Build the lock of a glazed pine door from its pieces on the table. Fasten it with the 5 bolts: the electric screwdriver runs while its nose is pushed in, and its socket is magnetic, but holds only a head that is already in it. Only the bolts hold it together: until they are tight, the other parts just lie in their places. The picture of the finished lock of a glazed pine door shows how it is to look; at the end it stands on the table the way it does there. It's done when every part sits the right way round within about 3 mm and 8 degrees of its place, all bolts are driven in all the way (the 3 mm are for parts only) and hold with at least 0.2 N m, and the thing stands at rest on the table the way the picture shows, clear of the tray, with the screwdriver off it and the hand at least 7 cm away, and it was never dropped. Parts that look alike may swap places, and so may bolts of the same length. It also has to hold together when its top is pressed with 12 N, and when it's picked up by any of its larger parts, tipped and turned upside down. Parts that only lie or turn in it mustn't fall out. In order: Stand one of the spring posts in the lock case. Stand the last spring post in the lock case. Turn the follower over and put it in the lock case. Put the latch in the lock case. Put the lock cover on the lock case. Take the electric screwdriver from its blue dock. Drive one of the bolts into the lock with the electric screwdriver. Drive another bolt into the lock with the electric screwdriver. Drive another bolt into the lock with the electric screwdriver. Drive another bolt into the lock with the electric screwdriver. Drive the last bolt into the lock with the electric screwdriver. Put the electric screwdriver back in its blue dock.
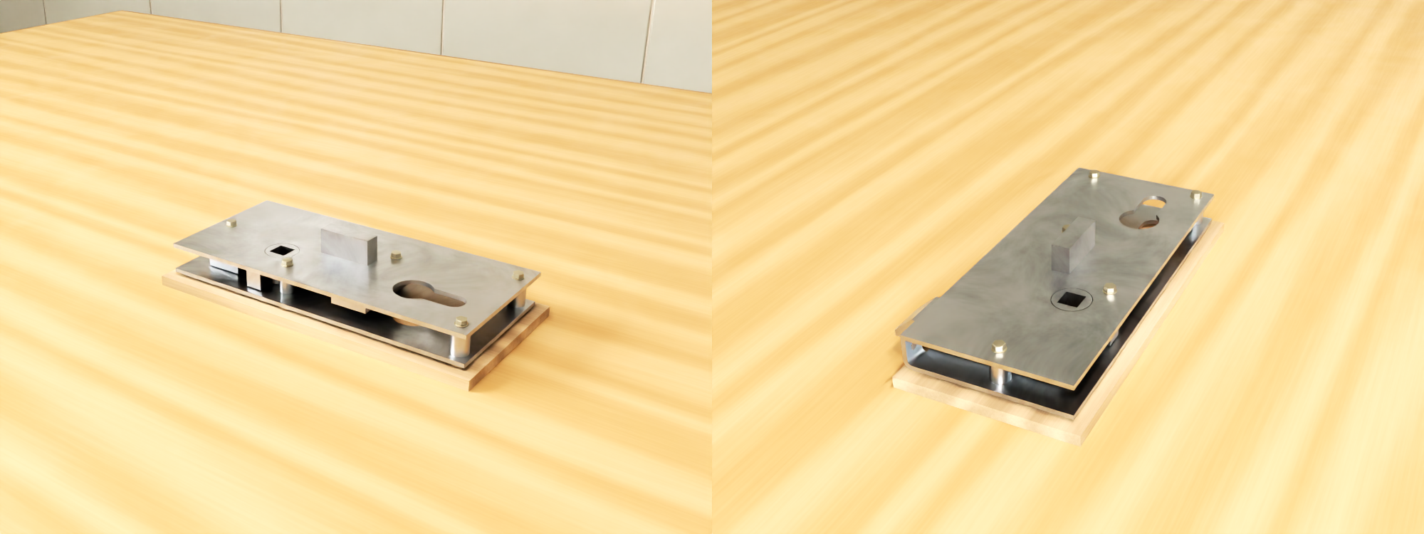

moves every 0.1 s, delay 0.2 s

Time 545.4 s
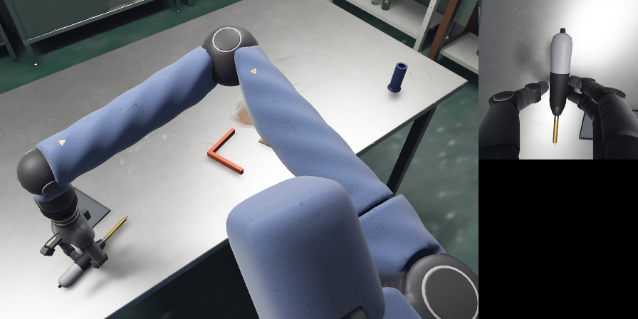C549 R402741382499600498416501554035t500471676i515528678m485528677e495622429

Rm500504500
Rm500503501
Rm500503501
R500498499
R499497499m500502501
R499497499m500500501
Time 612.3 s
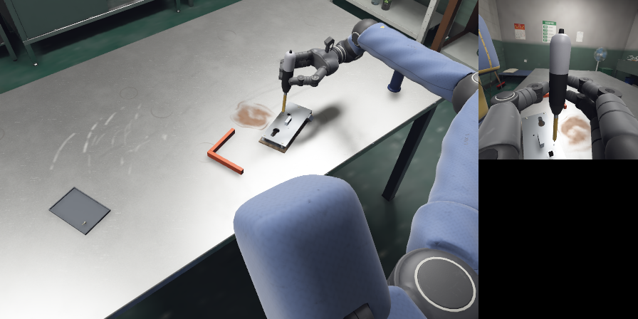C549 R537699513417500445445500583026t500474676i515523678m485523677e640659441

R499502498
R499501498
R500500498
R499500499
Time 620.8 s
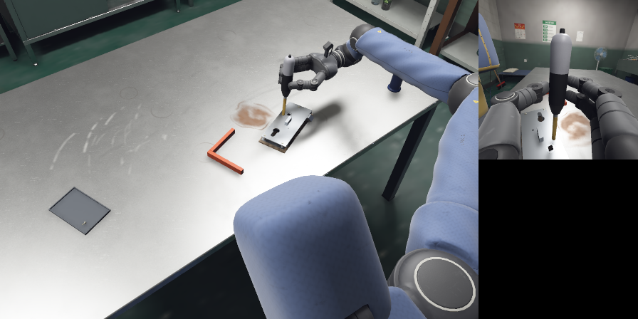C549 R537704513417499445445500583026t500474676i515523678m485523677e638661442

hold
hold
hold
hold
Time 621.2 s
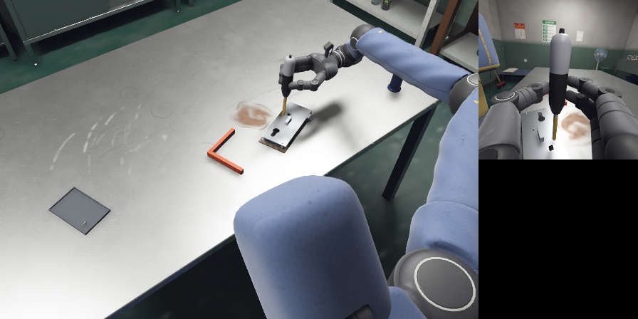C549 R537704513417499445445500583026t500474676i515523678m485523677e638661442

hold
R500501498
hold
hold
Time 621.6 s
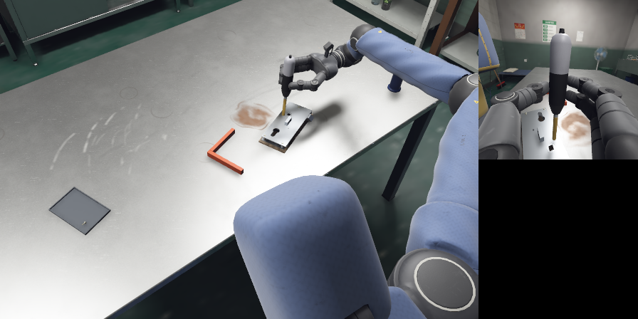C549 R537704513417499445445500583026t500474676i515523678m485523677e638661442

hold
hold
R500501499
hold
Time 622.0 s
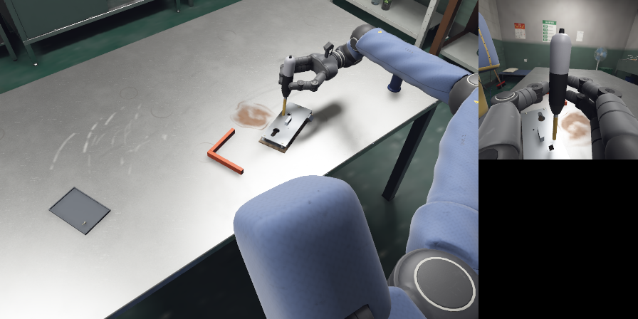C549 R537704513417499445445500583026t500474676i515523678m485523677e638661441

hold
hold
hold
hold
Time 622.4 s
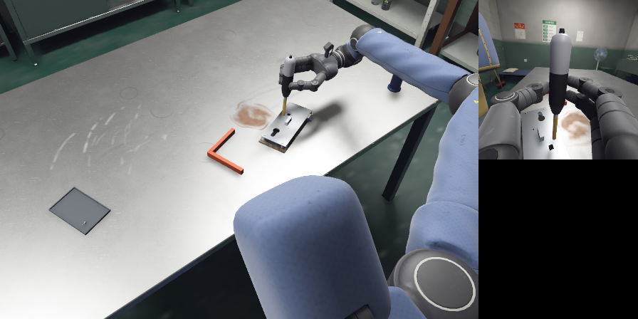C549 R537704513417499445445500583026t500474676i515523678m485523677e638661442

hold
R500501498
hold
hold
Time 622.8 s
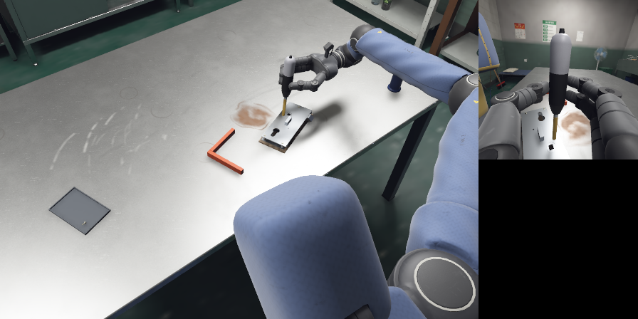C549 R537704513417499445445500583026t500474676i515523678m485523677e638661442

R499501499
hold
hold
R500501498
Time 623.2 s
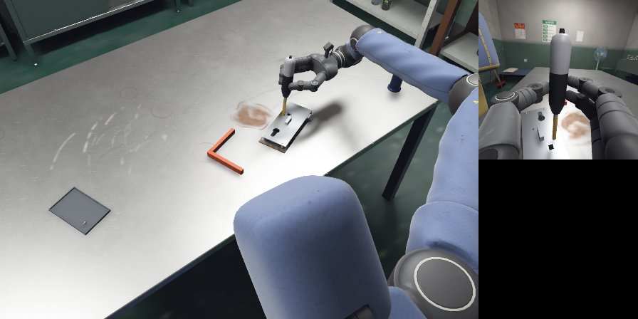C549 R537705513417499445445500583026t500474676i515523678m485523677e638661442

hold
hold
hold
hold
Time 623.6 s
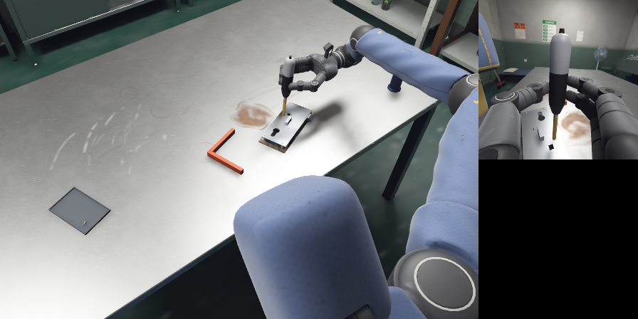C549 R537705513417499445445500583026t500474676i515523678m485523677e638661442

hold
R500501498
hold
R500501499t500526489i500474489
